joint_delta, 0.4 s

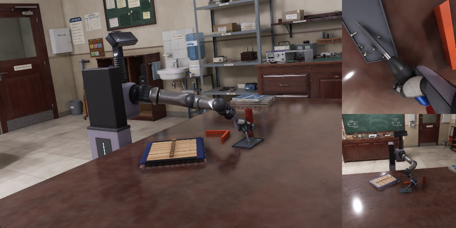R joints 67 53 -81 72 -30 81 -58, 141 -793 50, 46 -87 -15, 12 23 -97, 0, tips 13 41 102, 17 49 103, 3 36 103, -10 45 101. Torso joints 611. Base. Camera -1496 -1586 526, 76 61 -20, 60 -79 -11

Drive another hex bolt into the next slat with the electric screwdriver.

R498519504480496505504500t499507497i500493498m501498499r500500500 B500500500
